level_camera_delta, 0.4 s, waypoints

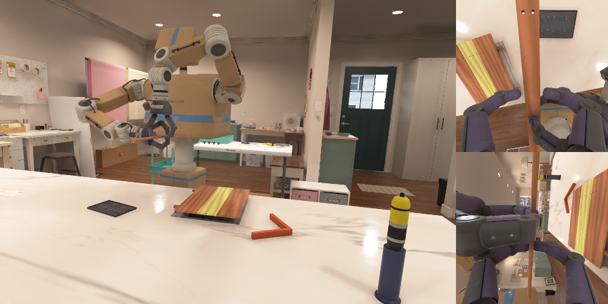R -226 117 1086, 91 0 -41, 0 100 0, 0, tips 0 -10 130, 0 7 130. L -253 126 1049, 0 100 0, -91 0 42, 33, tips 0 25 130, 0 -24 130. Base. Camera 378, 1 16 99, 100 -4 0

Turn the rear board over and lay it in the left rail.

R500500500500500500499t500512493i500479484 L500500500500500500490t500495500i500505500 B500500500
